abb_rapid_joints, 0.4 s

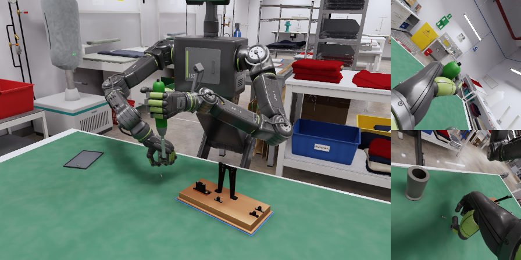R joints 67 12 -79 66 104 -79 -83, 451 22 46, 0 0 -100, -64 77 0, 3, tips 17 34 106, 18 61 108, 6 43 75, -10 40 66, -21 39 59. L joints 40 29 -41 110 -7 -34 136, 594 42 339, 49 -87 6, -86 -49 -12, 0, tips 35 -63 103, 20 -36 70, 5 -35 69, -9 -31 65, -21 -30 63. Torso joints 390. Base. Camera 1270 567 562, -83 -42 -36, -46 89 1
T_ROB_R: MoveAbsJ [67.3,12.4,-79.0,65.7,104.2,-79.3,-82.8], vmax, fine, tool0;
T_ROB_R: g_MoveTo 3.3;
T_ROB_R: Set_thumb [17.3,33.7,106.5];
T_ROB_R: Set_index [18.3,60.6,108.0];
T_ROB_R: Set_middle [6.4,43.4,74.5];
T_ROB_R: Set_ring [-9.8,39.9,66.0];
T_ROB_R: Set_little [-21.1,39.4,59.4];
T_ROB_L: MoveAbsJ [39.5,28.6,-40.8,110.1,-7.3,-33.9,136.0], vmax, fine, tool0;
T_ROB_L: g_MoveTo 0.0;
T_ROB_L: Set_thumb [35.4,-63.1,102.8];
T_ROB_L: Set_index [19.7,-35.9,69.8];
T_ROB_L: Set_middle [5.4,-34.5,69.5];
T_ROB_L: Set_ring [-9.3,-30.7,64.9];
T_ROB_L: Set_little [-21.4,-29.6,63.2];
Set_torso [390.3];
Set_base [0.0,0.0,0.0];

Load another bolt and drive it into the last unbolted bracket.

T_ROB_R: MoveAbsJ [66.9,6.7,-79.9,56.0,104.3,-86.0,-96.3], vmax, fine, tool0;
T_ROB_R: g_MoveTo 2.9;
T_ROB_R: Set_thumb [17.3,34.2,107.0];
T_ROB_R: Set_index [18.3,60.0,108.0];
T_ROB_R: Set_middle [6.4,43.5,74.7];
T_ROB_R: Set_ring [-9.8,39.9,66.1];
T_ROB_R: Set_little [-21.0,39.4,59.4];
T_ROB_L: MoveAbsJ [40.0,28.9,-41.1,110.2,-6.8,-34.3,135.7], vmax, fine, tool0;
T_ROB_L: Set_thumb [34.3,-65.5,101.2];
T_ROB_L: Set_index [20.5,-44.0,54.9];
T_ROB_L: Set_middle [4.7,-46.5,58.5];
T_ROB_L: Set_ring [-10.2,-42.8,53.1];
T_ROB_L: Set_little [-21.0,-39.4,48.1];
Set_base [0.0,-0.1,0.0];
